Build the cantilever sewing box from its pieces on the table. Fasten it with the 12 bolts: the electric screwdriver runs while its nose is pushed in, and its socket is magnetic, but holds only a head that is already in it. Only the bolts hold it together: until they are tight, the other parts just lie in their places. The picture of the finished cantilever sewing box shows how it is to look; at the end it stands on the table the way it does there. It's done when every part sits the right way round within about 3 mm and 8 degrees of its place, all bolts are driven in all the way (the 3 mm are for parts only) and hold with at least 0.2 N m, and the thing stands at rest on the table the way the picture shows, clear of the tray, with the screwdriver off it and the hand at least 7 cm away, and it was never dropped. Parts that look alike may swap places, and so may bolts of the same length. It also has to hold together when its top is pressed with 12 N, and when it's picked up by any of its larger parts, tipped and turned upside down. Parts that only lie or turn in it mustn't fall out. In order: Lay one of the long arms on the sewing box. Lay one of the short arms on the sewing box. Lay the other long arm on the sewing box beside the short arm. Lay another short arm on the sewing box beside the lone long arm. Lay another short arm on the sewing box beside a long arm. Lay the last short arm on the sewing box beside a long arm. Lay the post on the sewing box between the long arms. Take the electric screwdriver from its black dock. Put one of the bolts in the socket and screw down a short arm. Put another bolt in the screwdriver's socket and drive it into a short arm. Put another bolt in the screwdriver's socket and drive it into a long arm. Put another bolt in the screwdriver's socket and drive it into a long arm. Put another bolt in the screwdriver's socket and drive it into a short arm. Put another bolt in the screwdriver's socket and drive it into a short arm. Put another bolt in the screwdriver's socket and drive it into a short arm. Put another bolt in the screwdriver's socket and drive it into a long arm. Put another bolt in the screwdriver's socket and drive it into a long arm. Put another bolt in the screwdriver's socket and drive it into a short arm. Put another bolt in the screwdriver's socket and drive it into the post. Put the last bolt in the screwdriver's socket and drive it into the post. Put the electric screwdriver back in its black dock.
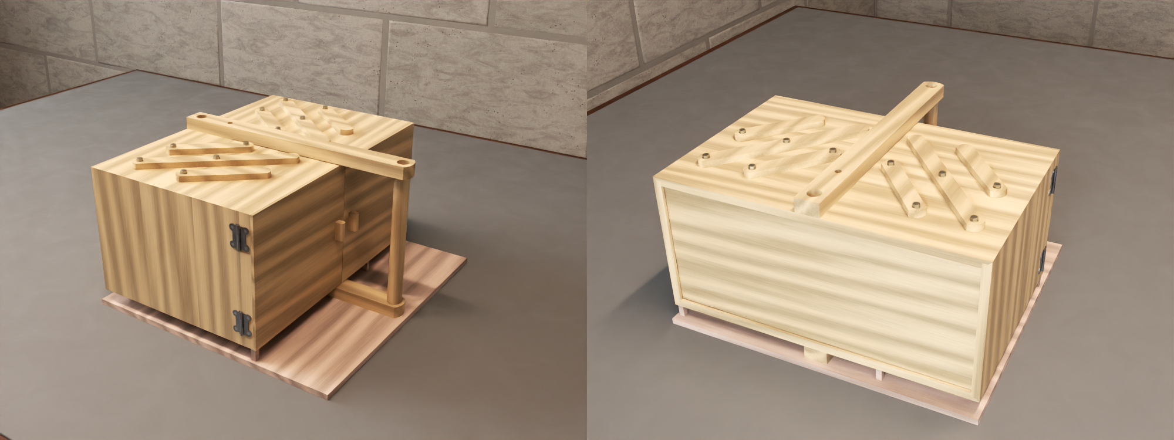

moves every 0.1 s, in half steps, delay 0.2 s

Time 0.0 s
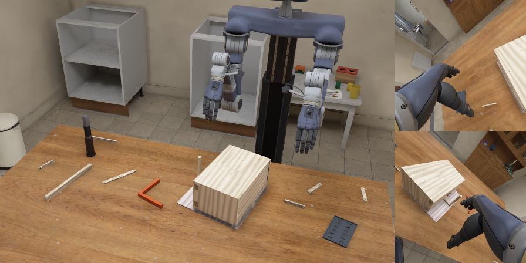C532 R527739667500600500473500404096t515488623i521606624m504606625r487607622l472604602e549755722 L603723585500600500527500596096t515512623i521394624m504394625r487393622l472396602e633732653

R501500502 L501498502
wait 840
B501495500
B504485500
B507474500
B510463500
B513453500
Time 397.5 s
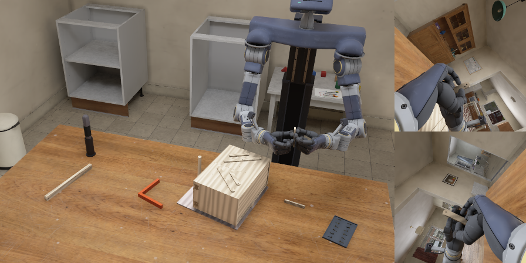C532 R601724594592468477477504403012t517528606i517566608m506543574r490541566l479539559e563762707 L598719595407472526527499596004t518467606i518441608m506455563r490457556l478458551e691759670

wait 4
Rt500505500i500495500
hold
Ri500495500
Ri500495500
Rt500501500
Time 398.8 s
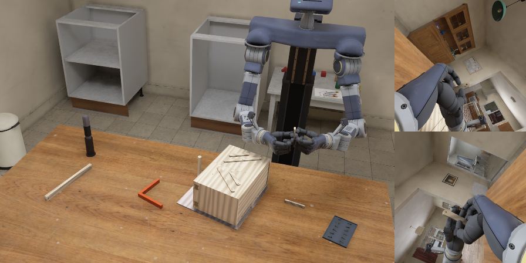C532 R601724594592468476476504403004t517533607i518559609m507543574r490541566l479539559e563762707 L598719595407472526527499596004t519467606i518441608m506455563r490457556l478458551e691759670

Rm500500497l501500497 Lt500490495
Rt501510495i502489495m500500497r500500497
Rm500500497r500500497l501501498
Rm500500497l500500498
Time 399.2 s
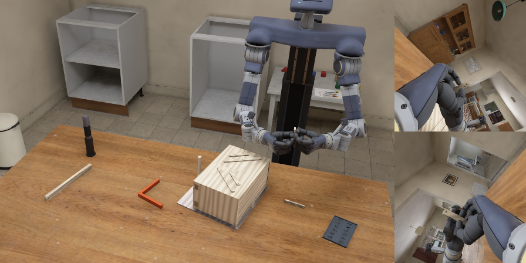C532 R601724594592468477476504403003t518533606i518559608m507543571r490541563l479539557e563762707 L598719595407472526527499596004t519467606i518441608m506455563r490457556l478458551e691759670

Ri502489494m500500497r500500497l500500498
R502498503m500500497l500500498
Rm500500497r500501497l500501498
Rm500500497l500501498
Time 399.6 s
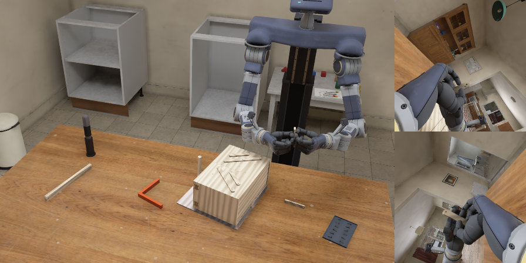C532 R601724594592468476476504403003t518533607i518559608m507543567r491540560l479539554e563763707 L598719595407472526527499596004t519467607i518441608m506455563r490457556l478458551e691759670

Rm500501498r499501498
Rl500501499 Lt500495498i501505498
Rm500501499r499501499 Lt500500499i500501500
Rl500501499 Lt500502500i500498500
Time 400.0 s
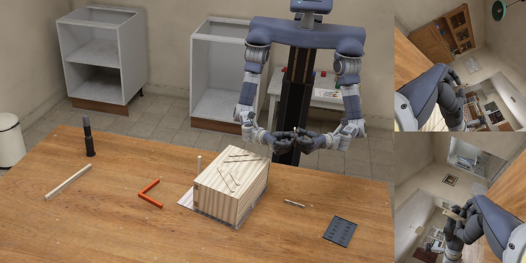C532 R601724594592468476476504403004t518533607i518559608m507544563r490541557l479540552e563763707 L598719595407472526527499596004t519467607i518441608m506455563r490457556l478458551e691759670

Rr500501499 Lt500503500i500497500
Rr500501499 Lt500504501i500495500
Lt499504500i499494500m500501503r500501502l500501501
Rt500510494 Lt499502500i499496500m500501506r500503503l501503503
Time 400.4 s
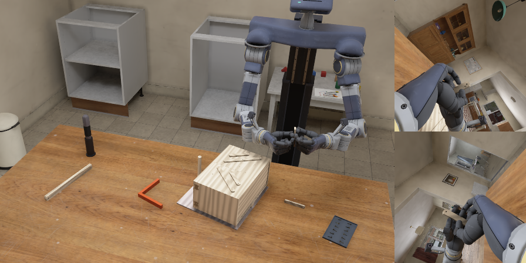C532 R601724594592468477477504403004t518533607i518558608m507545563r490542556l478542551e563763707 L598719595407472526527499596007t519470607i519439608m506455563r490457556l478458551e691759670

Lm500500506r500501505l501502505
Lm500500506r500501504
Lt499500500m500500505l500500502
L501500502m500500504r500500502l500500503
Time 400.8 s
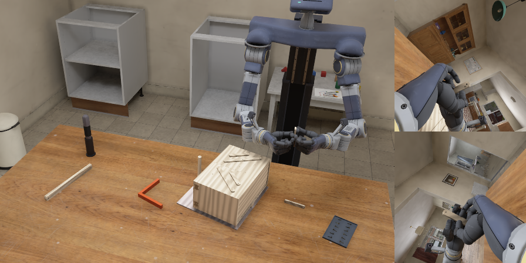C532 R601724594592468477476504403004t518533607i518558608m507545563r490543556l478542551e563763707 L598719595407472526527499596012t518472607i518434608m506456569r490459560l479461555e691759670

L505498501r500500502
L513498499l500500503
L528498496m500500501r500500502
L543498491r500500502e518496499
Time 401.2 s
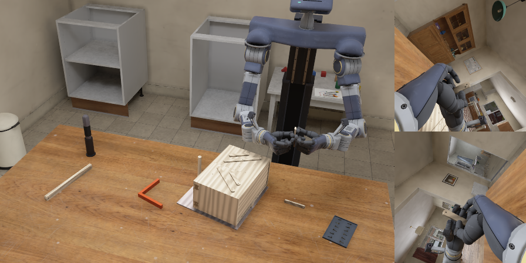C532 R601724594592468476476504403004t518533607i518558608m507545563r490543556l478542551e563763707 L599719595407472526527499596012t517472607i518434608m506456573r490459563l479461558e691759670

L561498485
L563498484r500501502
L549498488
L529498495
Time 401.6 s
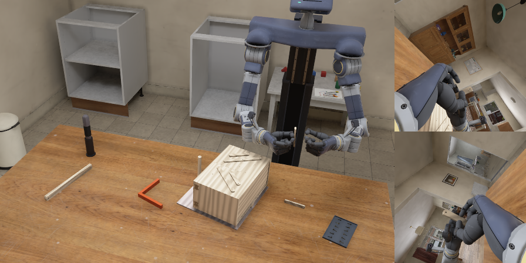C532 R601724594592468476476504403004t518533607i518558608m507545563r490543556l478542551e563763707 L611719591407472526527499596012t517472607i518434608m506456574r490459565l479461559e695759672

hold
L501498502
hold
hold
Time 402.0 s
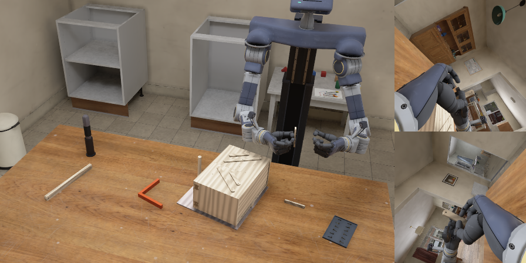C532 R601724594592468476476504403004t518533607i518558608m507545563r490543556l478542551e563763707 L615719590407472526527499596012t517472607i518434608m506456574r490460566l479461559e696759672

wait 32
R497500502
R492502502502502503500
R485504502502504508500
R475506501504508514500
R462510499506514522500
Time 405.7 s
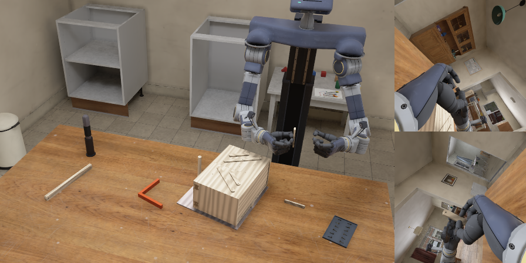C532 R599725594592471475475504403004t518533607i518558608m507545563r490543556l478542551e562763708 L615719590407472526527499596012t517472607i518434608m506456574r490460566l479461559e696759672

R450516497510518529500
R442518496512520532500
R438520497513520534500
R440520496516520535500
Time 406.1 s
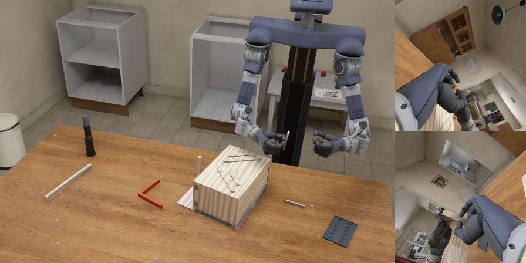C532 R589730592592492461462504408004t518533607i518558608m507545563r490543556l478542551e558762710 L615719590407472526527499596012t517472607i518434608m506456574r490460566l479461559e696759672

R440520496517522534500
R441520495517522534500
R443522494519520533500
R442522492523522531500
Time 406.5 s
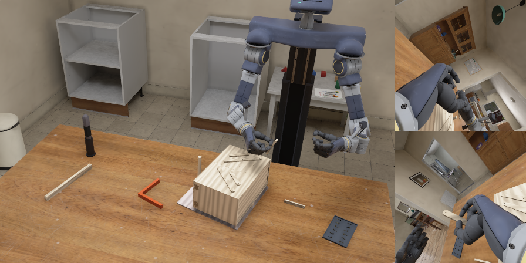C532 R575736590583521448446504416004t518533607i518558608m507545563r490543556l478542551e554761710 L615719590407472526527499596012t517472607i518434608m506456574r490460566l479461559e696759672

R443522494523522528500
R445520493523520528500
R444520491525520527500
R444520491527522526500
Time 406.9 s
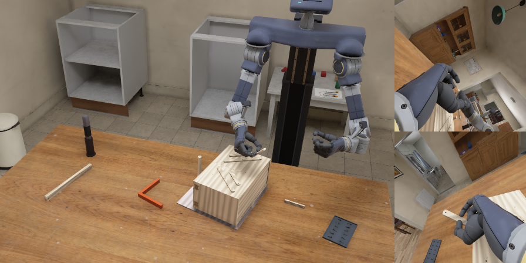C532 R564742588569544442434505425004t518533607i518558608m507545563r490543556l478542551e552759707 L615719590407472526527499596012t517472607i518434608m506456574r490460566l479461559e696759672

R445520493528522525500
R445520493529522522500e474468464
R446520490529520522500
R444522491531520521500
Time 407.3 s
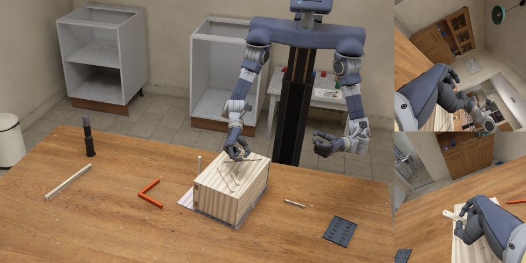C532 R550748586549568445422505438004t518533607i518558608m507545563r490543556l478542551e548755700 L615719590407472526527499596012t517472607i518434608m506456574r490460566l479461559e696759672

R447520489532522519500t500510494
R447520489531522517500
R450520490530518515500
R454522492528518512500
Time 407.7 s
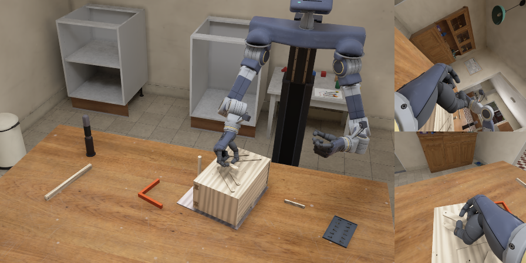C532 R535754583527587459411506455004t517533607i518558609m507545563r490543556l478542551e543744688 L615719590407472526527499596012t517472607i518434608m506456574r490460566l479461559e696759672

R462522494524516509500
R472520495518512508500
R482518497510506506500
R490516499506504503500
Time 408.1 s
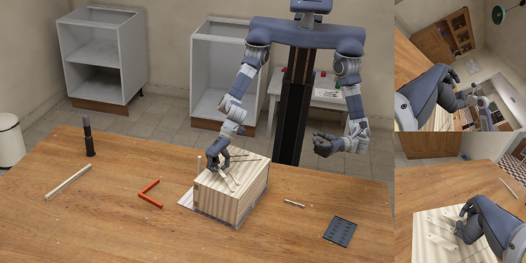C532 R526760582517595474406507466004t517533607i518558609m507545563r490543556l478542551e543736680 L615719590407472526527499596012t517472607i518434608m506456574r490460566l479461559e696759672

R496510500
R499508503
R502506503
R501502502
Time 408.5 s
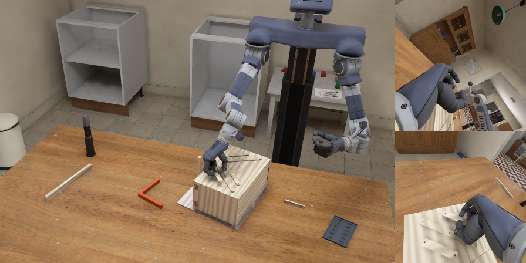C532 R524763581515596476405507468004t517533607i518558609m507545563r490543556l478542551e543735679 L615719590407472526527499596012t517472607i518434608m506456574r490460566l479461559e696759672

R501500502
R501502502
hold
hold
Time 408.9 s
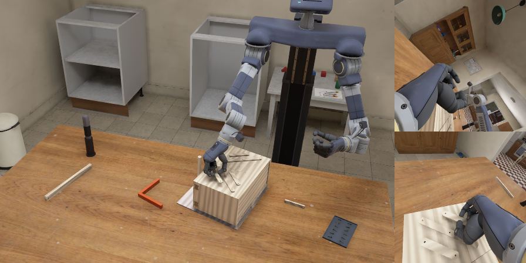C532 R525764581515596476405507468004t517533607i518558609m507545563r490543556l478542551e543735680 L615719590407472526527499596012t517472607i518434608m506456574r490460566l479461559e696759672

hold
hold
hold
hold
hold
hold
hold
hold
hold
hold
hold
hold
hold
hold
Rt501510494
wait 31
R499502503
R498506504497502499500
R498512504496504500500
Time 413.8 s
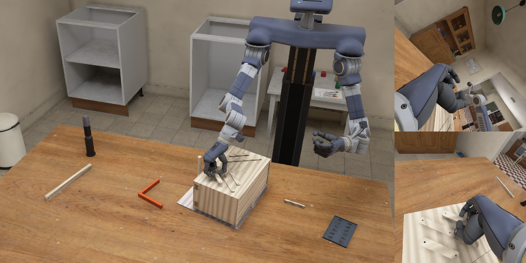C532 R525764581515596476405507468004t517533607i518558609m507545563r490543556l478542551e543735680 L615719590407472526527499596012t517472607i518434608m506456574r490460566l479461559e696759672

R497514502495506499500
R498512501
R501508502
R501504502
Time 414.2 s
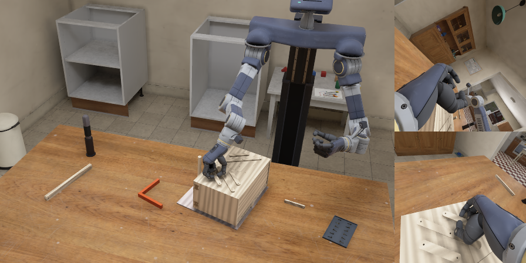C532 R524767581515595473404507471004t517533607i518558609m507545563r490543556l478542551e544737681 L615719590407472526527499596012t517472607i518434608m506456574r490460566l479461559e696759672

R501502502
R500502504
R502502503
hold
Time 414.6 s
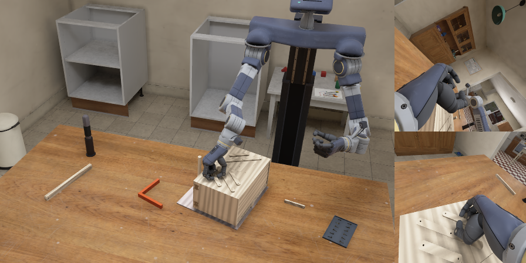C532 R524768581515595473404507471004t517533607i518558609m507545563r490543556l478542551e544738681 L615719590407472526527499596012t517472607i518434608m506456574r490460566l479461559e696759672

R501502502
hold
hold
hold
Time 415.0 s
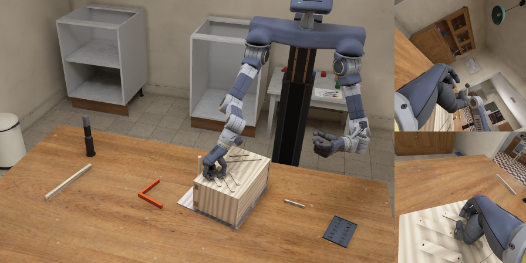C532 R524769581515595473404507471004t517533607i518558608m507545563r490543556l478542551e544738681 L615719590407472526527499596012t517472607i518434608m506456574r490460566l479461559e696759672

hold
hold
hold
Rt502510494
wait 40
Rt501505497i501495497
Rt499500500i500499500
Rt500498500i500501500
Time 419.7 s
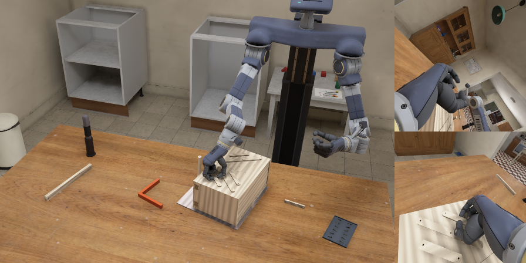C532 R524769581515595473404507471004t517533607i518558608m507545563r490543556l478542551e544738681 L615719590407472526527499596012t517472607i518434608m506456574r490460566l479461559e696759672

Rt500497500i500503500
Rt500495501i499505500
Rt500496500i499507500m500499504r500499503l500499503
Rt500498500m500499506r500498506l500498505
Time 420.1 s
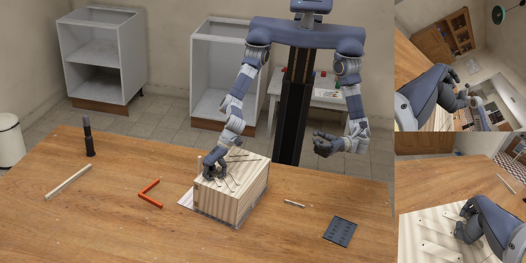C532 R524769581515595473404507471009t517530607i518561608m507545563r490543556l478542551e544738681 L615719590407472526527499596012t517472607i518434608m506456574r490460566l479461559e696759672

Rm500500507r500499505
R499498503m500500506r500499506l500499505
Rm500500505r500499505l500499504
R499496503
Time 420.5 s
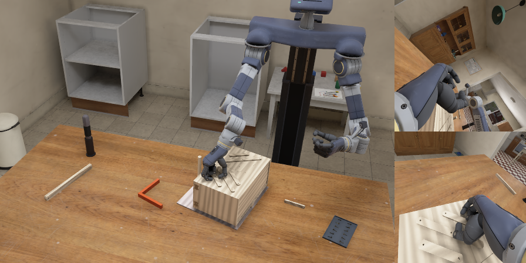C532 R524769581515595473404507471013t517528607i517566608m507544570r490541562l478540556e544738681 L615719590407472526527499596012t517472607i518434608m506456574r490460566l479461559e696759672

R499492503i500499499m500500502
R501478502
R502460503
R502452503
